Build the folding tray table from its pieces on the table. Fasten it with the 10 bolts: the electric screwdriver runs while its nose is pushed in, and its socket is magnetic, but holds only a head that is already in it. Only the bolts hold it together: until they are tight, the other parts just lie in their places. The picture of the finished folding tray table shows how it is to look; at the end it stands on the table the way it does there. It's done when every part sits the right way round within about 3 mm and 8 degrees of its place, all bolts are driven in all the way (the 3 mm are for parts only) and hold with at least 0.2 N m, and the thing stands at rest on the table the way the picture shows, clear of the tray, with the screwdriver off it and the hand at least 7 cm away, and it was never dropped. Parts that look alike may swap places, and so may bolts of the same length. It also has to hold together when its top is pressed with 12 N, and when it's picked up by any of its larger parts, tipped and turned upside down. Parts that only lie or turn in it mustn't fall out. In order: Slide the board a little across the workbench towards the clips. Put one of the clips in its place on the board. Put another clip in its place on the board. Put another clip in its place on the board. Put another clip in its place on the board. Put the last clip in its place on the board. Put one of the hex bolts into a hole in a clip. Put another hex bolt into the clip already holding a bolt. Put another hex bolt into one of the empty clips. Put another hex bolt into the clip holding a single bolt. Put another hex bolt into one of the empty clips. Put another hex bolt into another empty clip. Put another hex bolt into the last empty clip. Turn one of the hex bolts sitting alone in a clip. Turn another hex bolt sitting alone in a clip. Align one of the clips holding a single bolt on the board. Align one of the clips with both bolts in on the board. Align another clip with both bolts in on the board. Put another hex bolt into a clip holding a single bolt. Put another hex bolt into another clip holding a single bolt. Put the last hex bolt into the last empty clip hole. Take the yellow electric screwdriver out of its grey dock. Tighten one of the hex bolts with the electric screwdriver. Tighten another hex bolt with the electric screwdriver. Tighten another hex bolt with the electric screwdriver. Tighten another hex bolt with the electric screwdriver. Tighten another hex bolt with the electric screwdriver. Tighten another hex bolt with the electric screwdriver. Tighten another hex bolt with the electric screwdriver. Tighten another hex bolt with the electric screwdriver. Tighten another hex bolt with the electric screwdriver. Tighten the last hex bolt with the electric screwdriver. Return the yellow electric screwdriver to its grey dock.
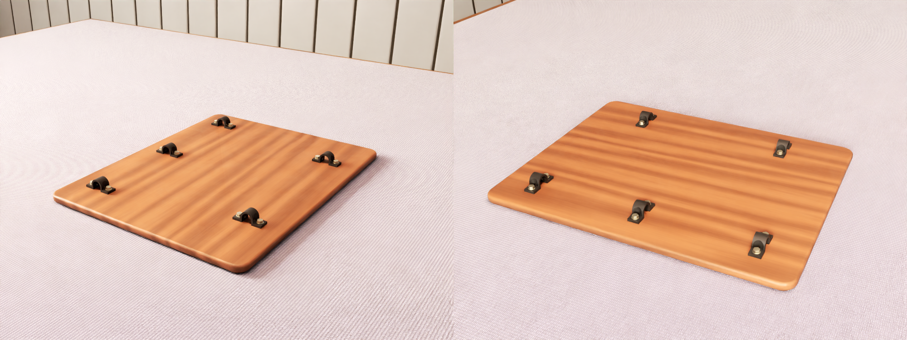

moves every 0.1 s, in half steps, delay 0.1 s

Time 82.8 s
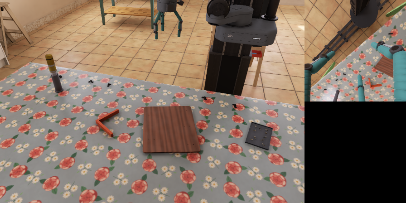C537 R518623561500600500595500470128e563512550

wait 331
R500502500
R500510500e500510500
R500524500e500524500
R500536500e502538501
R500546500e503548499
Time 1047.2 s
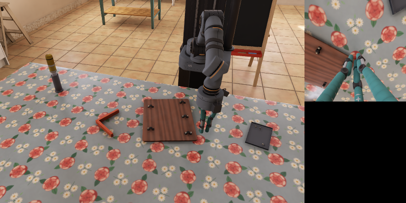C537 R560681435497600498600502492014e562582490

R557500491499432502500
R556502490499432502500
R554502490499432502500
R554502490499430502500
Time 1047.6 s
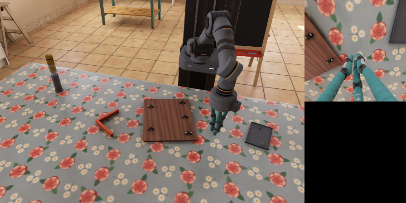C537 R570681434497600497593504537014e569583489

R553502492499430502500
R556502490499432502500
R556502488499432502500
R558502489501432503500
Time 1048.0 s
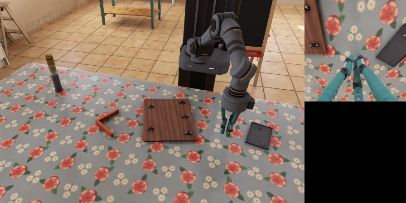C537 R582681431497600496562505578014e575585488

R558502489501432504500
R556504488501432504500
R556502488499432504500
R554500488499432504500
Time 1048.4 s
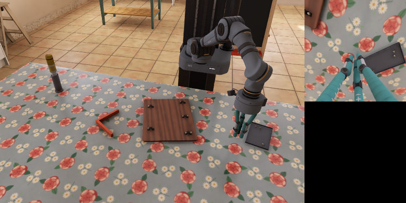C537 R594682429496600495516506599014e582588486

R554498488501430504500
R554502488501430504500
R554502488501432504500
R552502489501434504500
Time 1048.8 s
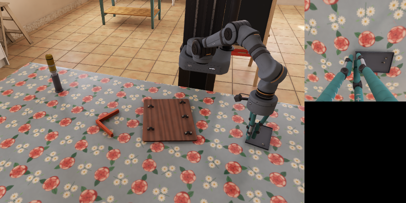C537 R606682427495600493464505593014e589593485

R549502490501436504500
R540502492501446504500
R529500494501460504500
R523500495499470502500
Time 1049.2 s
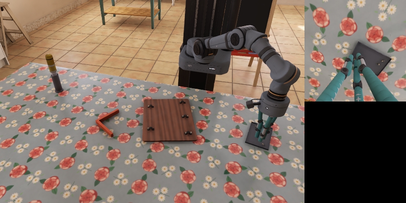C537 R616682425495600492428501570014e596597483

R518502495500478500500
R511502497500488500500
hold
hold
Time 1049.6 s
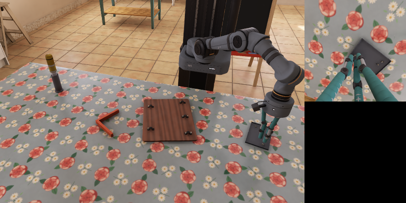C537 R618682425495600492423501564014e597599483

hold
hold
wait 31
R497512501
R497530503
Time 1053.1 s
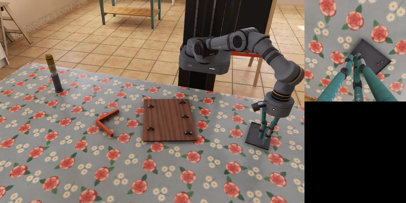C537 R617684425495600492423501564014e597599483

R496540505497498501500
R497530503e491506501
R499512502
hold
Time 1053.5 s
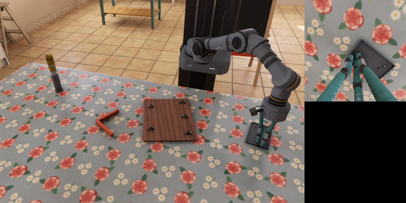C537 R617689425495599491423502563014e596600483

hold
hold
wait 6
R500502500
hold
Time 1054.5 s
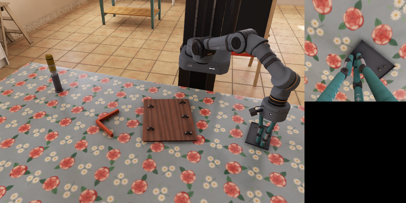C537 R617689425495599491423502563014e596600483

hold
hold
hold
hold
hold
hold
hold
hold
R500502500
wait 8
R500502500500500500493
hold
